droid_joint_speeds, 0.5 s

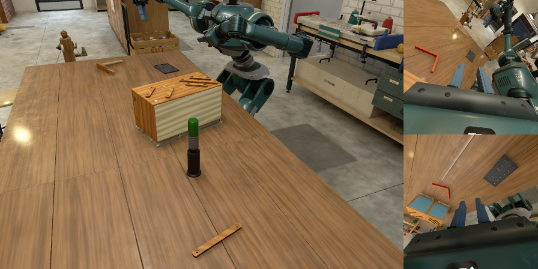R joints 132 62 -103 96 -49 97 87, 411 -263 1060, 0 39 -92, -73 -63 -27, 23. L joints 97 78 -79 97 -22 78 -36, 409 253 1069, 0 -94 -34, -87 -17 47, 30. Torso joints 255. Base. Camera 1152 1243 1373, -51 -68 -53, -80 60 0

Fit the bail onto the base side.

[0.00, 0.00, 0.00, 0.00, 0.00, 0.00, 0.00, 0.79, 0.00, 0.00, 0.00, 0.00, 0.00, 0.00, 0.00, 0.73, 0.000, -0.005, -0.020, 0.000]
